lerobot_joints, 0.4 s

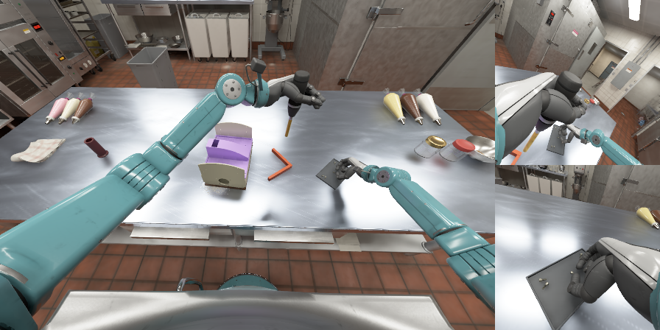R joints 27 44 -27 68 64 -31 24, 569 -385 9, 17 46 -87, 94 -35 0, 4, tips 16 33 106, 18 60 107, 6 44 74. L joints 64 3 -46 77 84 -44 44, 522 -173 379, -41 -88 -24, -90 43 -3, 0, tips 15 -43 122, 21 -47 124, 5 -41 122. Torso joints 318. Base. Head 1 52. Camera 140 1 606, 62 1 -79, 1 -100 0
{"right_j1.pos": 27.3, "right_j2.pos": 44.2, "right_j3.pos": -27.1, "right_j4.pos": 68.2, "right_j5.pos": 64.1, "right_j6.pos": -31.4, "right_j7.pos": 24.0, "right_grip.pos": 5, "right_thumb_x.pos": 16.4, "right_thumb_y.pos": 32.7, "right_thumb_z.pos": 105.9, "right_index_x.pos": 18.1, "right_index_y.pos": 60.2, "right_index_z.pos": 107.5, "right_middle_x.pos": 6.5, "right_middle_y.pos": 43.8, "right_middle_z.pos": 73.8, "left_j1.pos": 63.7, "left_j2.pos": 2.6, "left_j3.pos": -46.2, "left_j4.pos": 77.1, "left_j5.pos": 83.7, "left_j6.pos": -44.1, "left_j7.pos": 43.7, "left_grip.pos": 0, "left_thumb_x.pos": 14.8, "left_thumb_y.pos": -43.0, "left_thumb_z.pos": 122.0, "left_index_x.pos": 21.2, "left_index_y.pos": -47.1, "left_index_z.pos": 124.5, "left_middle_x.pos": 4.7, "left_middle_y.pos": -40.8, "left_middle_z.pos": 122.0, "t1.pos": 318.0, "forward.pos": 0.0, "left.pos": 0.0, "turn_left.pos": 0.0, "pan.pos": 0.6, "tilt.pos": 52.0}

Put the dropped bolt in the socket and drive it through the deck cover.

{"right_j1.pos": 26.1, "right_j2.pos": 48.5, "right_j3.pos": -25.0, "right_j4.pos": 77.1, "right_j5.pos": 60.2, "right_j6.pos": -36.2, "right_j7.pos": 32.1, "right_grip.pos": 4, "right_thumb_x.pos": 17.6, "right_thumb_y.pos": 33.7, "right_thumb_z.pos": 105.9, "right_index_x.pos": 17.6, "right_index_y.pos": 60.2, "right_index_z.pos": 107.5, "right_middle_x.pos": 6.5, "right_middle_y.pos": 43.9, "right_middle_z.pos": 73.6, "left_j1.pos": 63.9, "left_j2.pos": 2.6, "left_j3.pos": -46.3, "left_j4.pos": 77.2, "left_j5.pos": 83.5, "left_j6.pos": -44.2, "left_j7.pos": 43.9, "left_grip.pos": 0, "left_thumb_x.pos": 24.9, "left_thumb_y.pos": -74.1, "left_thumb_z.pos": 105.0, "left_index_x.pos": 17.2, "left_index_y.pos": -14.9, "left_index_z.pos": 103.4, "left_middle_x.pos": 5.2, "left_middle_y.pos": -33.4, "left_middle_z.pos": 117.1, "t1.pos": 318.2, "forward.pos": 0.1, "left.pos": 0.1, "turn_left.pos": 0.0, "pan.pos": 0.7, "tilt.pos": 52.0}
